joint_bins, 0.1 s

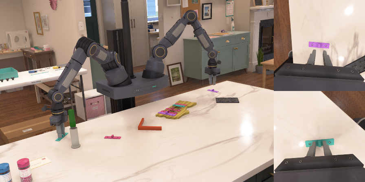R joints 42 51 -41 79 34 43 52, 262 -651 777, 0 0 -100, -64 77 0, 24. L joints 62 29 4 105 -25 31 -127, 265 541 827, 0 0 -100, 100 4 0, 24. Torso joints 540. Base. Camera 1759 -1112 1434, -80 52 -28, 56 83 -7

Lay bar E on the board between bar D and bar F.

128 128 128 128 128 128 128 0 128 128 128 128 128 128 128 55 128 128 128 128
